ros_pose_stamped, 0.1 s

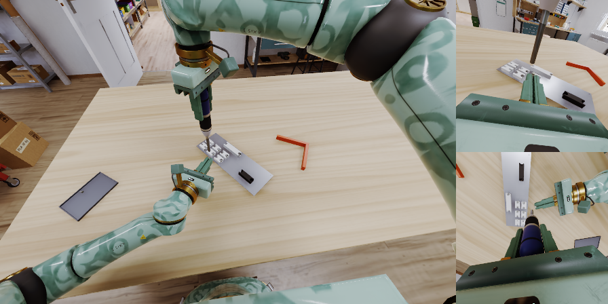R 529 12 261, 1 0 -100, -83 55 -1, 33. L 504 19 73, 86 -46 -21, -47 -88 1, 2. Base. Camera 179 -9 520, 62 -8 -78, -12 -99 0
right_pose: {position: {x: 0.5290, y: 0.0119, z: 0.2613}, orientation: {x: -0.474, y: 0.881, z: -0.003, w: 0.005}}
right_gripper: {position: 0.0330}
left_pose: {position: {x: 0.5037, y: 0.0185, z: 0.0730}, orientation: {x: 0.753, y: -0.187, z: 0.611, w: 0.155}}
left_gripper: {position: 0.0018}
base: {forward: 0.0000, left: 0.0000, turn_left: 0.000}

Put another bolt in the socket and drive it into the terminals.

right_pose: {position: {x: 0.5231, y: 0.0159, z: 0.2587}, orientation: {x: -0.474, y: 0.881, z: -0.003, w: 0.003}}
right_gripper: {position: 0.0230}
left_pose: {position: {x: 0.5037, y: 0.0185, z: 0.0727}, orientation: {x: 0.754, y: -0.187, z: 0.611, w: 0.155}}
left_gripper: {position: 0.0000}
base: {forward: 0.0000, left: 0.0002, turn_left: 0.000}
